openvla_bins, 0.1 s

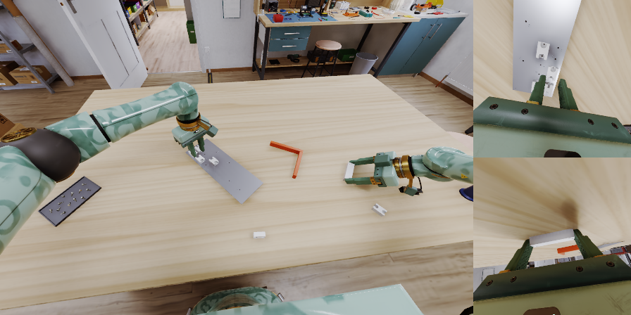R 413 51 606, -60 16 79, -52 67 -53, 81. L -139 -25 606, 0 63 78, -70 56 -45, 26. Base. Camera 520, 0 -63 -78

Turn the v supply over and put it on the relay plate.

128 127 127 128 128 128 164 128 128 128 128 128 128 60 128 128 128
